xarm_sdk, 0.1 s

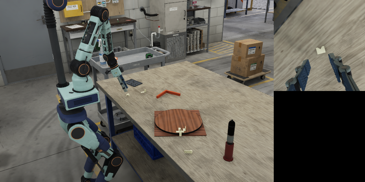R 377 127 830, 32 -17 -93, 48 88 0, 49. Base. Camera -311 -1592 1635, 38 83 -41, 90 -44 -6
arm.set_servo_cartesian([376.7, 126.8, 830.2, 179.7, 21.2, 151.3])
arm.set_gripper_position(301)
base.move(0.0, 0.0, 0.0)

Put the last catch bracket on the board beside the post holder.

arm.set_servo_cartesian([377.0, 127.8, 825.7, 179.7, 21.2, 151.3])
arm.set_gripper_position(227)
